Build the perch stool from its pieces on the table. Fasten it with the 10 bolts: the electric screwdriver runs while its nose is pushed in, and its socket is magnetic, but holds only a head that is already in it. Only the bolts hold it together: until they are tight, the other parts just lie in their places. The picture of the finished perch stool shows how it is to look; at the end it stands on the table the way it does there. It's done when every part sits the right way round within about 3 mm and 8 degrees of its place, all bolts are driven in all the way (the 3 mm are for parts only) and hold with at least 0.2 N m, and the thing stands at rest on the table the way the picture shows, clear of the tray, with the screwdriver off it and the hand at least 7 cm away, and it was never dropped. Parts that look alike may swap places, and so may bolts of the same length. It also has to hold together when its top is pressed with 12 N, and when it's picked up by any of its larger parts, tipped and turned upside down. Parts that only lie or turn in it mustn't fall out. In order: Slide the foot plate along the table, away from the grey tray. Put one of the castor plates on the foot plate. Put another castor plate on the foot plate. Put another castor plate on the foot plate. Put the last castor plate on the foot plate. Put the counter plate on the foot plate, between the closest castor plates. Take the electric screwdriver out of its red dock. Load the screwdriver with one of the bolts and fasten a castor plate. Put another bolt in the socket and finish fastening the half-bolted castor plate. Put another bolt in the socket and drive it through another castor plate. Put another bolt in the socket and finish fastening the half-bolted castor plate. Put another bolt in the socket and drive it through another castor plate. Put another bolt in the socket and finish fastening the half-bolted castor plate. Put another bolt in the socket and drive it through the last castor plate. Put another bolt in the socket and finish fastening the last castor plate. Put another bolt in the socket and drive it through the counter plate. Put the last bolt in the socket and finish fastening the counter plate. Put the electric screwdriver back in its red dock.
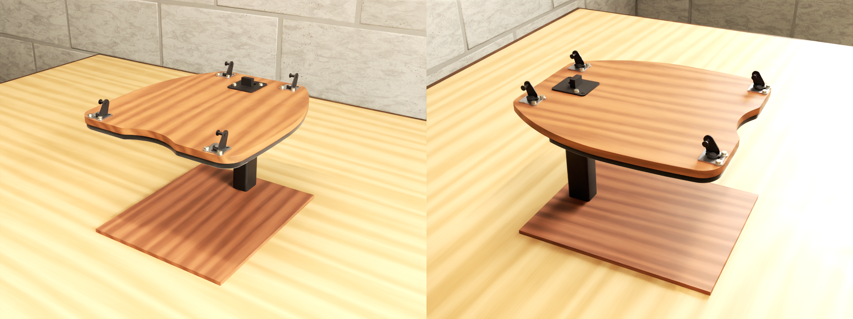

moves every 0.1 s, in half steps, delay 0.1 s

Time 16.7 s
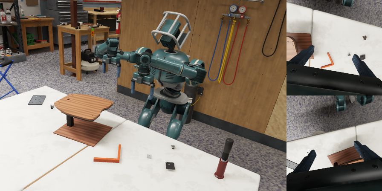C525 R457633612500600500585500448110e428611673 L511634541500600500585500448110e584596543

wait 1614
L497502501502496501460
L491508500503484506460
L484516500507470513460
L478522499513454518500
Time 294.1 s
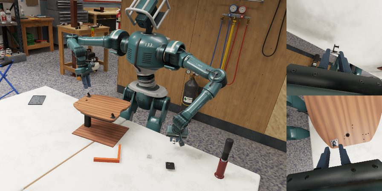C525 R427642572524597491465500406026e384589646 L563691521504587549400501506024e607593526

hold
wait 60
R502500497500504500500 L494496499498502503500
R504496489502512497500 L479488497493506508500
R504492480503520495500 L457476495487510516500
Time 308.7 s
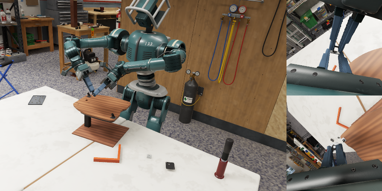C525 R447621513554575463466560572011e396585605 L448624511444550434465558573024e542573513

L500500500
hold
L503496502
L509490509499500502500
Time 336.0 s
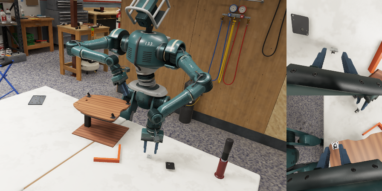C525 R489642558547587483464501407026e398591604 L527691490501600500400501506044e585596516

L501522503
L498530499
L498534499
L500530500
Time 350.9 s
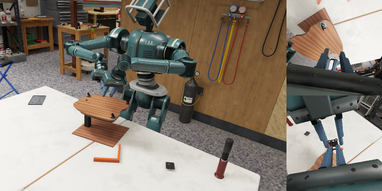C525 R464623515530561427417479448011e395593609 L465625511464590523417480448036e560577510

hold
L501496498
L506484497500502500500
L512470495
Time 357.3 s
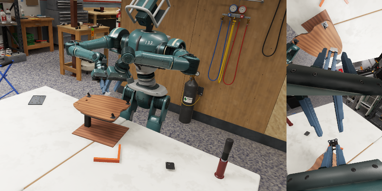C525 R464623515530561427417479448011e395593609 L469615509464590523416480449042e563574511

R483510511509498512500 L537536486488526500500
R474516513513496514500 L553552479483536502500
R467520518515494518500 L565564470478544502500
R458522522520494522500 L573570467477550501500
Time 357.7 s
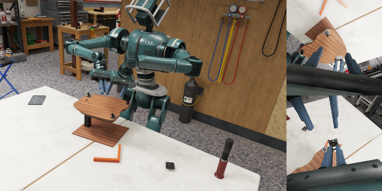C525 R460625517527568431420476445011e394590610 L476622506467592522409475466066e568577511

R452524528524492527500 L578572466477554501500
R450528532526490528500e496466503 L580570467477554501500
R451528535526490528500 L581568465477554501500
R449528538528490527500 L586568465478556499500
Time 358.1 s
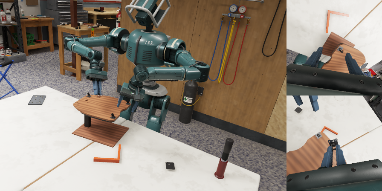C525 R451630522517581444429471436011e393584611 L492637499474595517404472506066e579582513

R449530538529488525500 L586570468479556497500
R446528536529488525500 L584568469481558497500
R445528533529488525500 L580570471481558497500
R446528532530488524500 L582572472484558496500
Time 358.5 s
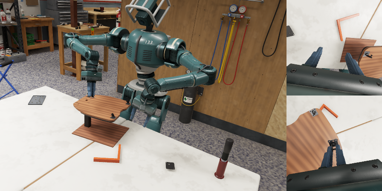C525 R440636530504593463440473425011e393580611 L510651493481597512415477547066e589586516

R450528529531488522500 L584572473484556496500
R451526530530486521500 L585572470485558494500
R456524530529486518500 L585572470485558494500
R458522530527488517500 L580572467488558493500
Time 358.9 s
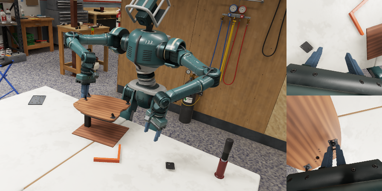C525 R429642536491598483451481415011e394578609 L527666487488599507441487580066e596590520

R465520526524490514500 L576570467488556493500
R469516524521492512500 L569566470490554492500
R475512520519494511500 L562556475492546493500e505508503
R478508515516494509500e506494490 L555546480494538494500
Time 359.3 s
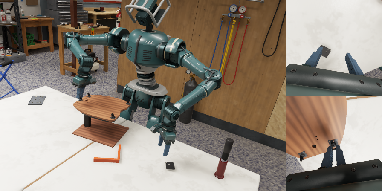C525 R421646542482598500460492409011e395578607 L543681481496600503477496597066e599593522

R480508512513494505500 L546536482496530495500e503506504
R484506507510496503500 L532526488497524496500
R492508507507498504500 L519520495497514496500
hold
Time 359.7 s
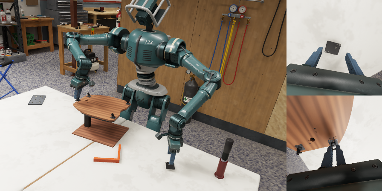C525 R417648545477597509464500407011e396579605 L553690477500600501500499600066e599595522

L503502499
L500500500500500500500
hold
hold
hold
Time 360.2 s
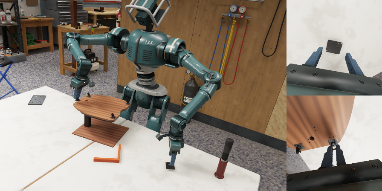C525 R417648545476597510464500407011e397578605 L554690477500600500503500600066e599595522

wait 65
R500502500
R502506501
R502510501
R500514500
R498516499
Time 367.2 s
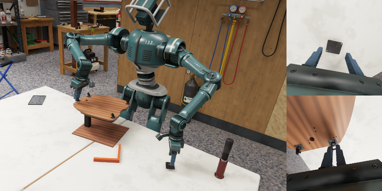C525 R417649545476597510464500407011e397579605 L554690477500600500503500600066e599595522

R499516497
R501516498499500497500
R500512500
R499510502
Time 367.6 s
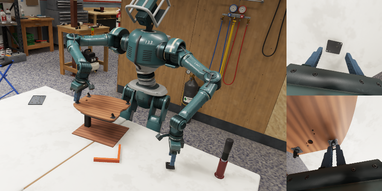C525 R417653545476597509464500407011e397581604 L554690477500600500503500600066e599595522

R499510502
hold
hold
R499510502
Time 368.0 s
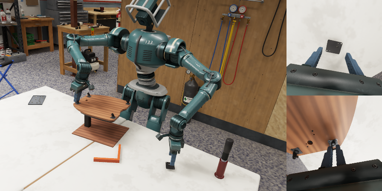C525 R417653545477597509464500407011e397581605 L554690477500600500503500600066e599595522

hold
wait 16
R497510501
R495508502
hold
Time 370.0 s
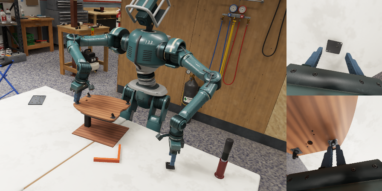C525 R417653545477597509464500407011e397581605 L554690477500600500503500600066e599595522

R495508502
hold
hold
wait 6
R500502500500500500515
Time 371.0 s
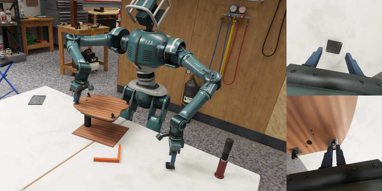C525 R416654545477597509464500407011e397581605 L554690477500600500503500600066e599595522

hold
hold
hold
hold
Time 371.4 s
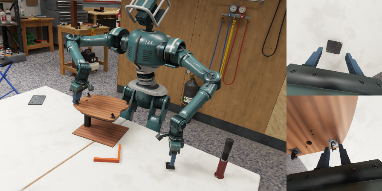C525 R416654545477597509464500407026e397581605 L554690477500600500503500600066e599595522

R501490498
R503480499
R503470499e500478500
R502464501
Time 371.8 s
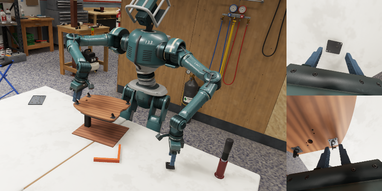C525 R417651545477597509464500407026e397580605 L554690477500600500503500600066e599595522

R502462501
R502468501
R501472498
R501480498
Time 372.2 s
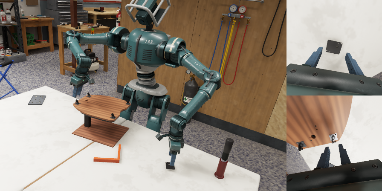C525 R417644545477597509464500407026e396576605 L554690477500600500503500600066e598595522

R500490500
R500496500
hold
hold
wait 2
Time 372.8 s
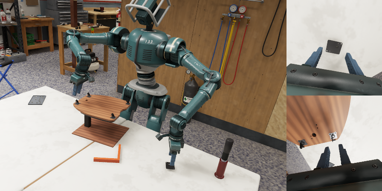C525 R417642545477597509464500407026e396575606 L554690477500600500503500600066e598595522

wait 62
L500504500
L502512501
L502522501
L499530502
L498534499
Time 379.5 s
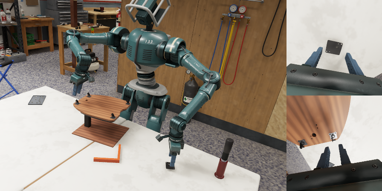C525 R417642545477597509464500407026e396575605 L554692477500600500503500600066e598596522

L497532498
L499526497
L500520500
L500512500
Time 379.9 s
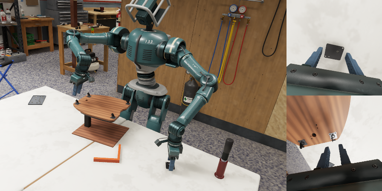C525 R417642545477597509464500407026e396575605 L554699477500600500503500600066e595599521

L500506500
hold
hold
L500500500500500500472
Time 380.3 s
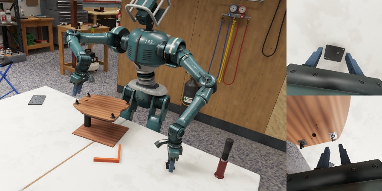C525 R417642545477597509464500407026e396575605 L554701477500600500503500600066e594600521

hold
hold
hold
hold
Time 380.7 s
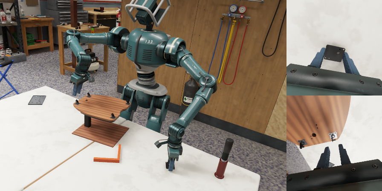C525 R417642545477597509464500407026e396575605 L554701477500600500503500600050e594600521

hold
L500496500
L500484500
L500472500
L500464500
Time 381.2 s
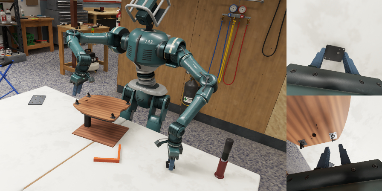C525 R417642545477597509464500407026e396575605 L554699477500600500503500600049e594599521

L500462500
L500468500
L500480500
hold
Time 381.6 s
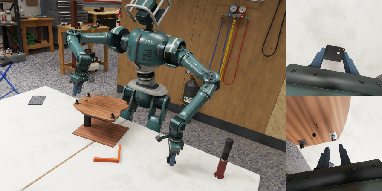C525 R417642545477597509464500407026e396575605 L554692477500600500503500600049e598596522

L500498500
hold
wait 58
R503500499499500497496 L495496504501502503500
R506498497497498494500 L484486512502506508500
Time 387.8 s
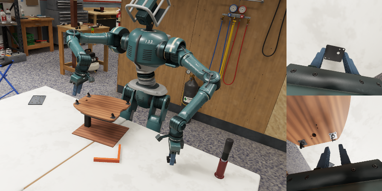C525 R417642545477597509464500407026e396575605 L554691477500600500503500600049e598595522

R511494497492496486500 L468474521507510516500
R516490495488492480500 L446464532510516524500
R519488495486490476500 L428458540510520531500
R524488493483488470500 L416452545510524535500
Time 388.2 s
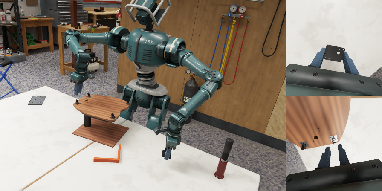C525 R420640544488599502468498405022e394575609 L545685482487599505512496599049e600594523

R527486492480486466500 L409448548511524538500
R533482491478486465500 L407444552509524542500
R534480489476486466500 L409440552506524542500e507494504
R534480489476486466500 L413436550505524544500
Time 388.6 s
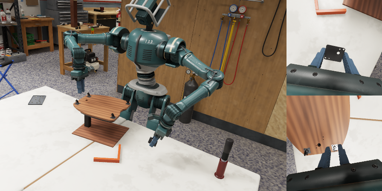C525 R426637542512599488476491403022e390578617 L526674492462591516531496595049e602594524

R531480490476486466500 L414434548504522543500
R531480490475488468500 L417438546504522543500
R531480490473488467500 L417436546501520544500
R531480490473488467500 L417438546500518546500
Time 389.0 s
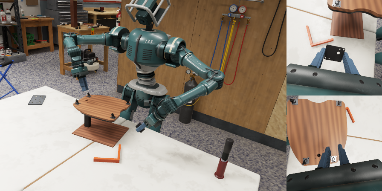C525 R433633540537589473481478404022e388583625 L509661502440575526546506589049e603594525

R531480490472488468500 L416436549497518546500
R530478491471488470500 L416438545497516546500
R530478491470488467500 L415438542497514546500e477526492
R525476491470490467500e501534523 L418438541495512545500
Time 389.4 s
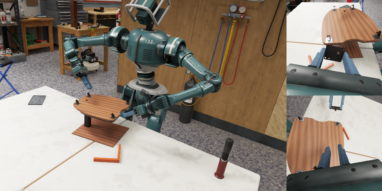C525 R439628538558571460483463409022e387590631 L491647512422553533551525582049e600598524

R525476491471492470500 L420438545494510547500
R524476493470492472500 L423436549494508547500
R524480495472492473500 L425436548493506546500
R521480496474494477500 L427440542492504544500
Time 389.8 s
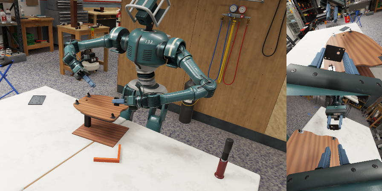C525 R444623536574547452479449417022e387597636 L474634521411526537545545577049e594606523

R519482495479496479500 L435448535495504538500
R518486496484496484500 L448458528496502532500
R512488495484496487500 L458466522497500526500
R508490498490498490500 L471476516497500519500
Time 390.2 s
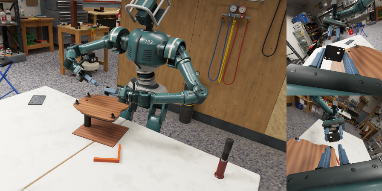C525 R448620535581529449474440424022e389605637 L461624528408504539533558574049e585617525

R505494498493500492500 L481484510498500512500
L491492504
hold
hold
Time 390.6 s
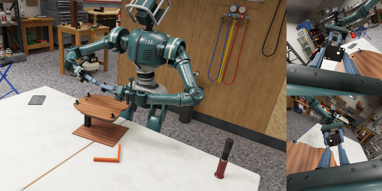C525 R449619535582523448471438427022e390608638 L458621530408497538529562573049e581621526

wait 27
R504500497
R511502492
R519506486
R527508481
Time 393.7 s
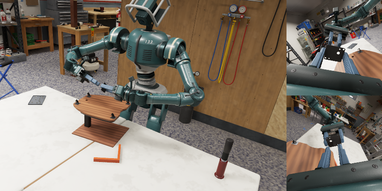C525 R450619534582523448471438427022e390608637 L458621530408497539529562573049e581621526

R530508480
R527506481
R522506485
R517506489
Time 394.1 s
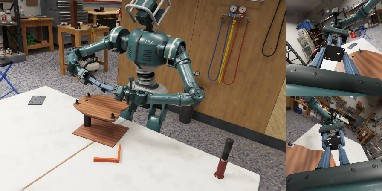C525 R455620530582523448471438427022e392610632 L458621530408497539529562573049e581621526

R513504493
R505502498
hold
hold
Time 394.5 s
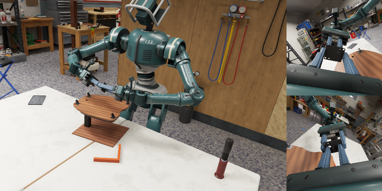C525 R458621529582523448471438427022e393610630 L458621530408497539529562573049e581621526

R500500500500500500478
hold
hold
hold
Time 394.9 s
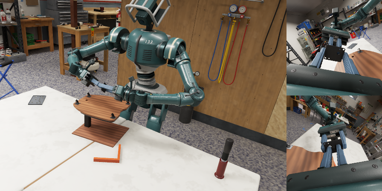C525 R458621529582523448471438427010e393610630 L458621530408497539529562573049e581621526

hold
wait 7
L500500500499500502515
hold
hold
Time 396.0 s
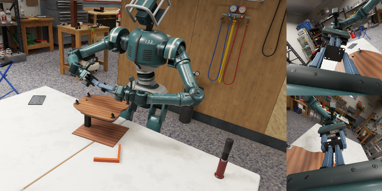C525 R458621529582523448471438427007e393610630 L458621530408497539529562573053e581621526

hold
hold
L508500498
L521500491501500498500
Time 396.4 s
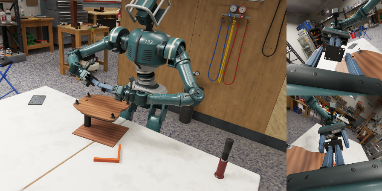C525 R458621529582523448471438427007e393610630 L458621530408497539528562573064e581622526

L533500486
L538500485
L534500484
L526500487
